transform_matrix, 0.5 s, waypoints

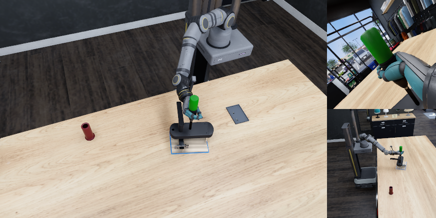R 610 -404 969, 87 49 -11, 49 -87 5, 0, tips 13 42 100, 19 49 102, 4 34 101. Base. Camera 1120 -767 1789, -58 22 -79, 35 94 0
matrix: 0.070 0.494 0.867 0.610 0.097 -0.868 0.486 -0.404 0.993 0.050 -0.109 0.969; gripper: 0.000; thumb: 0.013 0.042 0.100; index: 0.019 0.049 0.102; middle: 0.004 0.034 0.101
base: 0.000 0.000 0.000

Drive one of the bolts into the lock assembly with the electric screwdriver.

matrix: 0.069 0.493 0.868 0.611 0.092 -0.869 0.486 -0.403 0.993 0.047 -0.105 0.965; thumb: 0.005 0.054 0.093; index: 0.018 0.042 0.100; middle: 0.004 0.035 0.103
